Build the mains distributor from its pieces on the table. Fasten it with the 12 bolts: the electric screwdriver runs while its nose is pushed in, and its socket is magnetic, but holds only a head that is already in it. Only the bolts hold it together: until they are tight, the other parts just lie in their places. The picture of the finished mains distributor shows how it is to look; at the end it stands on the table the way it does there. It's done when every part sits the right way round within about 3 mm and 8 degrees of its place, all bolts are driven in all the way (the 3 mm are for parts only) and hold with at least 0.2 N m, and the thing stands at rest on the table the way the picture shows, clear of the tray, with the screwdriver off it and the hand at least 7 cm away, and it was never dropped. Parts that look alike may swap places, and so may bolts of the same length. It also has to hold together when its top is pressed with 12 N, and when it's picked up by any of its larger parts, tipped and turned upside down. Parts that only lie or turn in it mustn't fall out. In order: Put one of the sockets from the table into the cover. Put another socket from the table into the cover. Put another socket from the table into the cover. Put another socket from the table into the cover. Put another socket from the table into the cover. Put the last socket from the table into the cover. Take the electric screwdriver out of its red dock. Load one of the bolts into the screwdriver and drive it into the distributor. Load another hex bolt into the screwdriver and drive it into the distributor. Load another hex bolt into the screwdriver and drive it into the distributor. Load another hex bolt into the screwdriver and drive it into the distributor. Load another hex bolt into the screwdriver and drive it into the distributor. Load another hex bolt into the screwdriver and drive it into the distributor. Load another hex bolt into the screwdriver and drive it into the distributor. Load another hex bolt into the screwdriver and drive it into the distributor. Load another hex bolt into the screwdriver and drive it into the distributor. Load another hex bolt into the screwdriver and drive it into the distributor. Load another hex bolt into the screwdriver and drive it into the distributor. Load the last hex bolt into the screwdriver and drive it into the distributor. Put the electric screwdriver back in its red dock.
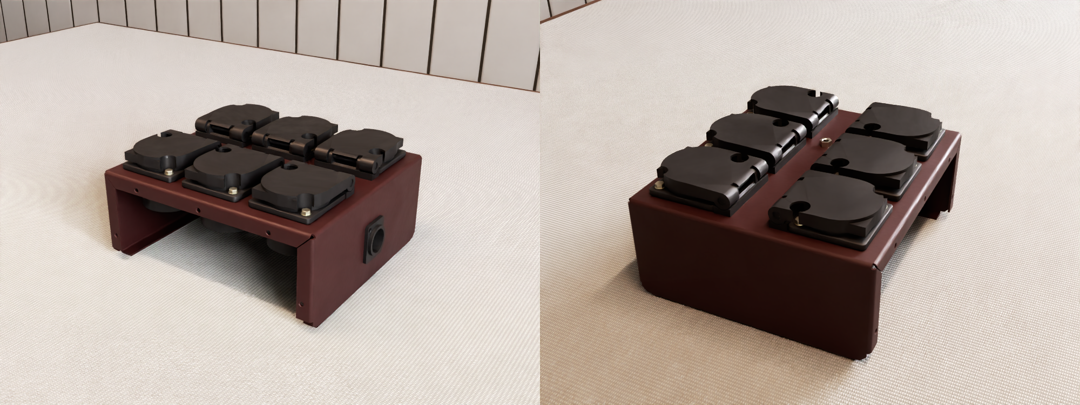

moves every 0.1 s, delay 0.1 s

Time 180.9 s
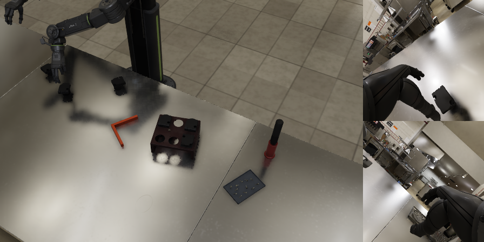C550 R297758634481587454466450420056t512505604i520574605m505574606r491534555l482533550e321768738 L352799582501600501499499600081t513508604i520413605m505413605r492467556l482467550e424726610

L502515500
hold
hold
hold
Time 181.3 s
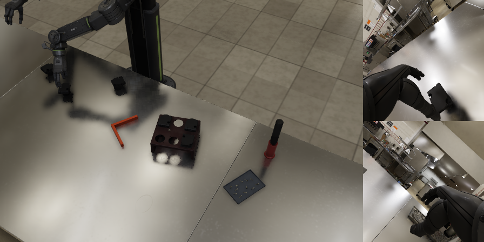C550 R297758634481587454466450420056t512505604i520574605m505574606r491534555l482533550e320769738 L352804581500600501499499600081t513508604i520413605m505413605r492467556l482467550e422729612

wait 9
L501502500
L502510499
L502520499499501501500
L503529499
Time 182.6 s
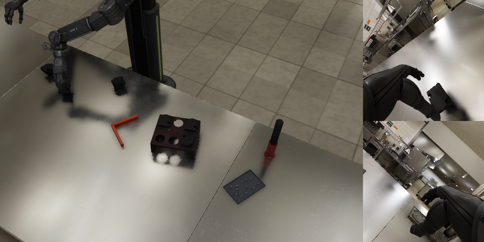C550 R297758634481587454466450420056t512505604i520574605m505574606r491534555l482533550e320769738 L352806581500600501499499600081t513508604i520413605m505413605r492467556l482467550e422730612

L503532499
L502529500
L502522501
L501512501
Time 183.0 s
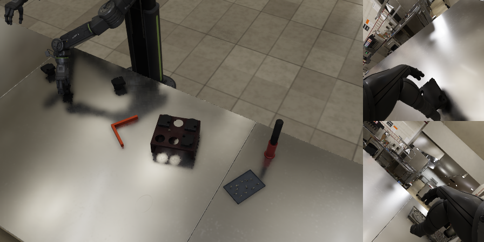C550 R297758634481587454466450420056t512505604i520574605m505574606r491534555l482533550e320769738 L352816581500600500500500600081t513508604i520413605m505413605r492467556l482467550e420736615

L502505500499500500500
hold
hold
hold
